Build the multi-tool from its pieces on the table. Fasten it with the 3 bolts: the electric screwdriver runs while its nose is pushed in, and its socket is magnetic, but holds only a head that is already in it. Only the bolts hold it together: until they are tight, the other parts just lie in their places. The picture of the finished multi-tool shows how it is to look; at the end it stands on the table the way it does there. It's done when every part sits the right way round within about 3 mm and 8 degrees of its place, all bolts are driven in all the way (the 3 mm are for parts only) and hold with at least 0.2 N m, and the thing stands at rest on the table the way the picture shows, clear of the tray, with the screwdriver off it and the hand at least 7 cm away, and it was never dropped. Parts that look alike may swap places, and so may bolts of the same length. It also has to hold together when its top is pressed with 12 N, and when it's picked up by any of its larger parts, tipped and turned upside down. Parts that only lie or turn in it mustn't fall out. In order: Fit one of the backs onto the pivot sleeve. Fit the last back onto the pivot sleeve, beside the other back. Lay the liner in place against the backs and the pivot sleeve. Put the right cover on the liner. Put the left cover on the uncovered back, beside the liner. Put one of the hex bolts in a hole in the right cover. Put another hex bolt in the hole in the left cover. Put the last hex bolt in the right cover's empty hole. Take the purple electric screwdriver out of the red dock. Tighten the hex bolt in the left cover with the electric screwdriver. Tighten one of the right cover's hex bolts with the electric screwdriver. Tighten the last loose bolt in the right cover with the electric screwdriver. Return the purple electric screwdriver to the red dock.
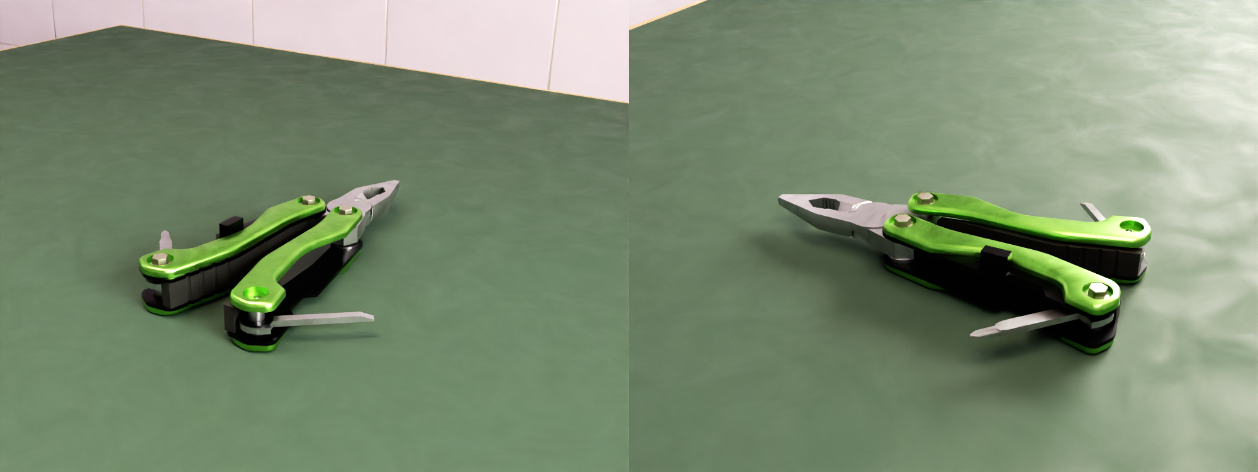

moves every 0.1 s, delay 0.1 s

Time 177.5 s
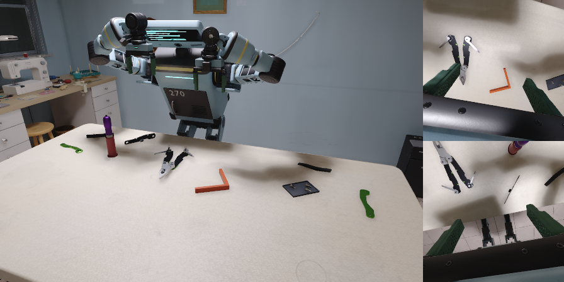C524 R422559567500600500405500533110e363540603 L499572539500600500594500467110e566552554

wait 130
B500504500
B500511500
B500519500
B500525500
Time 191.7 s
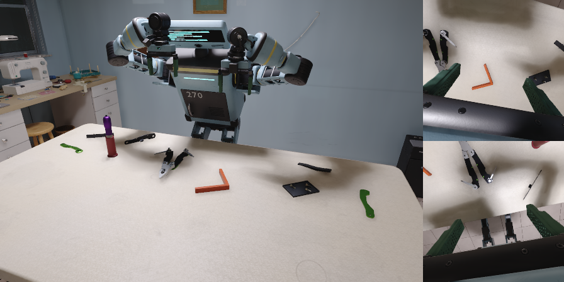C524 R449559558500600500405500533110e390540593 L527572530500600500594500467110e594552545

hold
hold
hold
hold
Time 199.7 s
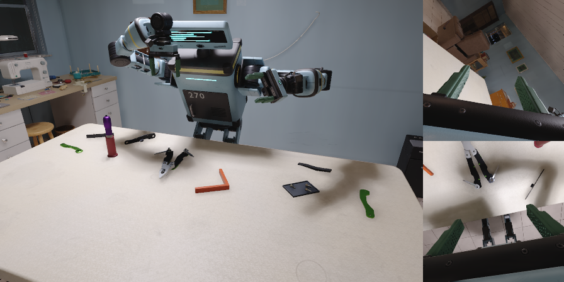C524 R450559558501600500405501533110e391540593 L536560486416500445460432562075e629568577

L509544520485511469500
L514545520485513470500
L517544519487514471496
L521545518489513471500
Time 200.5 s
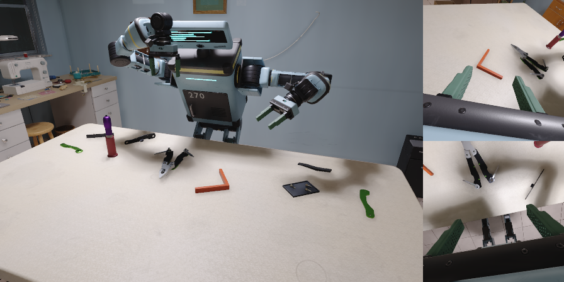C524 R450559558501600500405501533110e391540593 L555599503425557468460498592068e633573588

L536541520497513474500
L540537520499514474500
L543534520501513474496
L546530520502511475500
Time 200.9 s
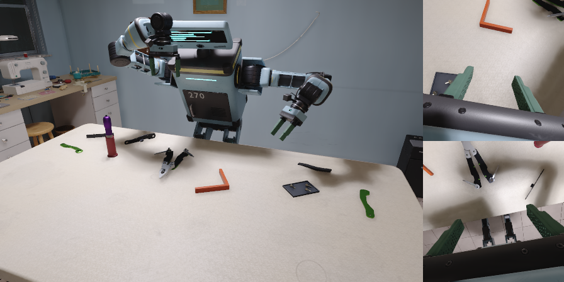C524 R450559558501600500406501533110e391540593 L572615511446582480482512598064e635575592

L548526521503511476500
L549523523505511476500
L550520523506510476497e502503509
L550519522506511476500
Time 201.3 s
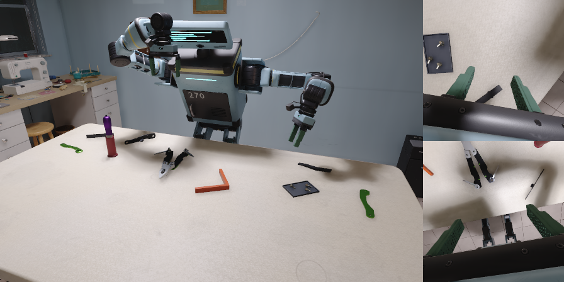C524 R450560558501600500406501533110e391540593 L593625521477597491502509600061e636576597

L545521518506510480500
L534524514506507485500
L522524509504504491500
L511521504501502496500
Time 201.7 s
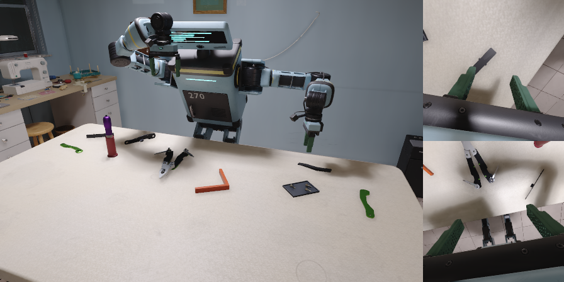C524 R450559558500600500405500533110e391540593 L609635527499600500514500599061e637575599

L504515501500501499503
L500507500
L499502499500500500496
L500500500
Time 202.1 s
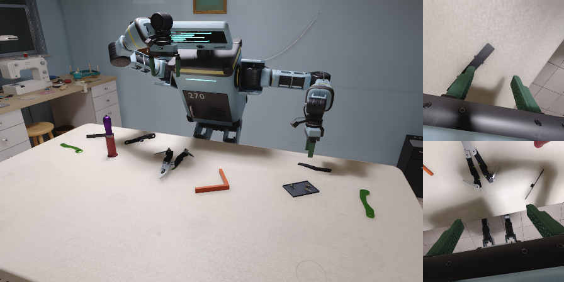C524 R450559558500600500405500533110e391540593 L610639527500600500515500599060e636575599

Le500504501
Re499498500
Le500502500
Re499498501
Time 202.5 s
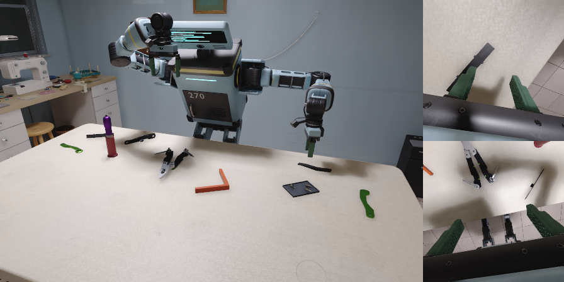C524 R450559558501600499405501533110e391540593 L610639527500600500515500599060e637575599

Le500505501
hold
hold
hold
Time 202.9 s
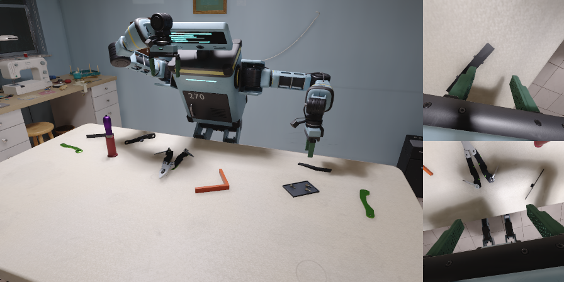C524 R450559558500600500405500533110e392540593 L610639528500600500515500599060e637576600

hold
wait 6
L500500498500502500500
L500500496500505500500
L501500491500511499500
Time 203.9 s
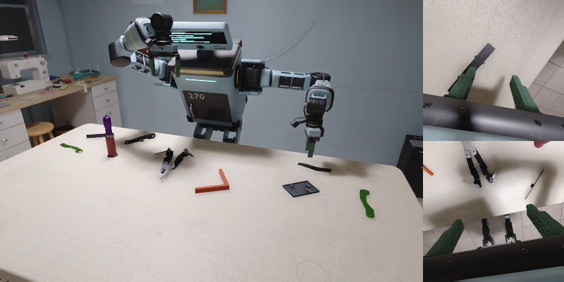C524 R450559558500600500405500533110e391540593 L610639527500600500519500598060e636576599

L503500485500519499500
L504499481500525500500
L504499480500526500500
L503499483500522500500
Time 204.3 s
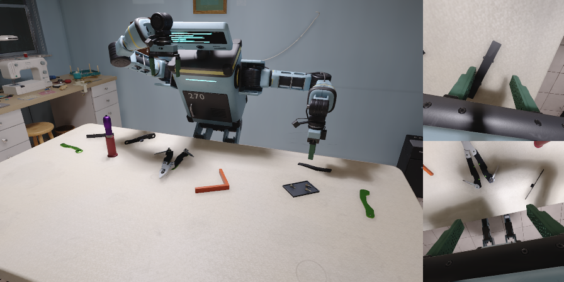C524 R450559558500600500406500533110e391540593 L611639519500600501550499587060e635574592

L502499488500515500500
L501499493500508500500
hold
hold
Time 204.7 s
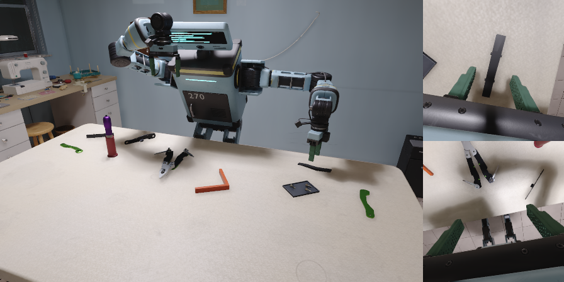C524 R450559558500600500405500533110e391540593 L612639516500600501562499578060e634574589

hold
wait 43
L502503499500501500493
L505507497
L507512495500500500485
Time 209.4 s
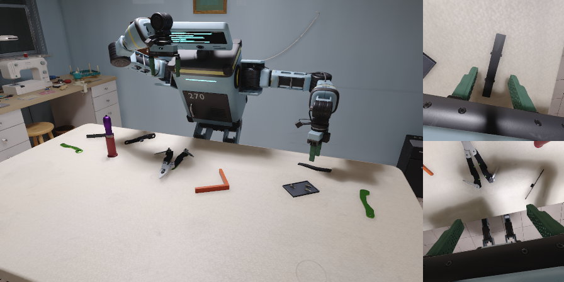C524 R450559558500600500405500533110e391540593 L613640515500600501563499578053e634574589

L508517493
L506519494499500500496
L504518496
L503515498
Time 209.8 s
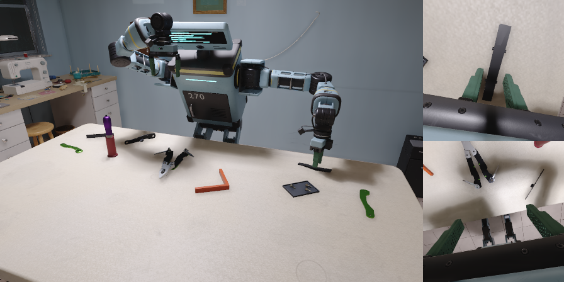C524 R450559558500600500405500533110e391540593 L615648513500600500562500578035e633574586

L502512499
L501508499
L501504500
L500501500500500500503
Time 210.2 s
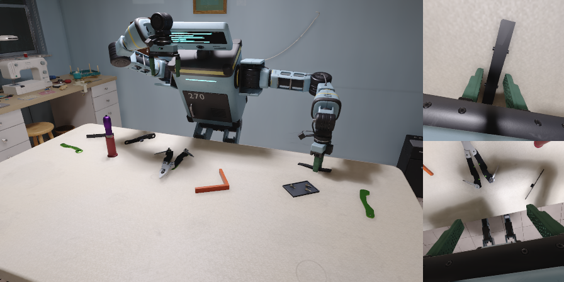C524 R450559558500600500405500533110e391540593 L616651513500600500562500578035e632574585

L500500500500500500503
L500500500500500500461
hold
hold
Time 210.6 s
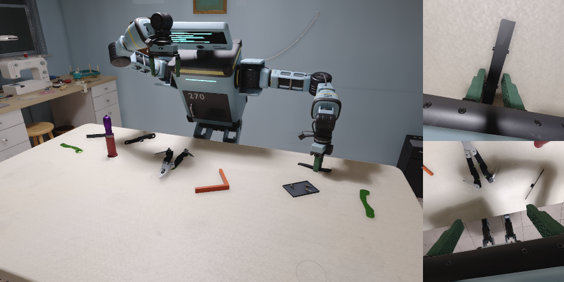C524 R450559558500600500405500533110e391540593 L616651513500600500562500578018e632574585

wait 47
L500498500
L500491500
L499481501
L495466502
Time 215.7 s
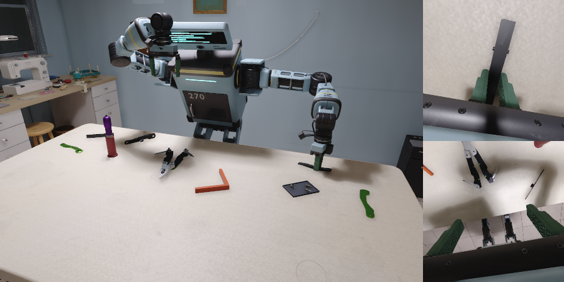C524 R450559557500600500405500533110e391540593 L616649513500600500562500578018e633574586

L487457503501502502500
L471463506505506506500
L457475509508510510500
L448486509508512512500
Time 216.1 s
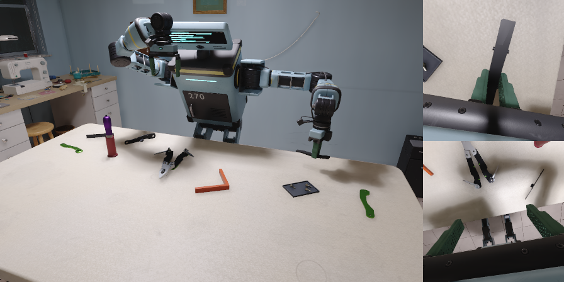C524 R450559558500600500406500533110e391540593 L607634515495600504567500574018e633573586

L444492509508512513500
L444494508508511513500
L445493508507511513500
L447493509506511514500e491496482
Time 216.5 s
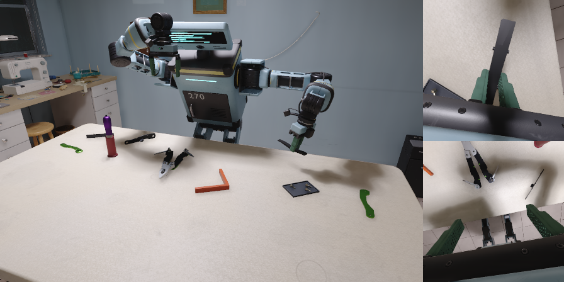C524 R450559558500600500405500533110e392540593 L584630519479596518578506562018e629572577

L448493511505510514500
L449494512505510514500
L448494512505510514500e488497481
L446493512505510515500
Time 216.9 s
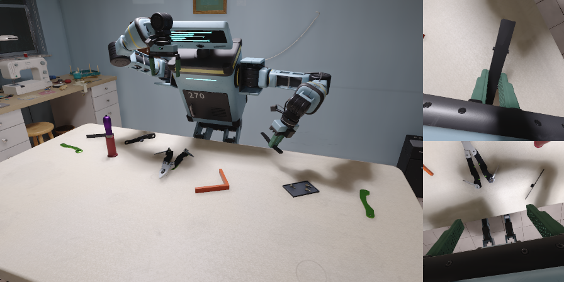C524 R450560558500600500405500533110e391540593 L561627524463588530585518550018e624571569

L446493511504509515500e486498479
L447494512504509515500
R501501499500500499493 L447491512503509516500
R504506495502502496500e500500502 L448491512503508517500e483501480
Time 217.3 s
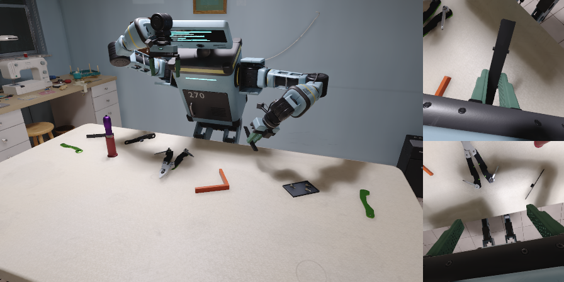C524 R450560557501600500406501533110e391540593 L538624529450576541585534539018e618571560

R508515490505504492479e498501503 L449492511502507517500
R514525483508507487500e497506499 L448491510502507516500
R518533477510510482480 L447491510502507517500
R519541474513512480500 L447492510502506517500
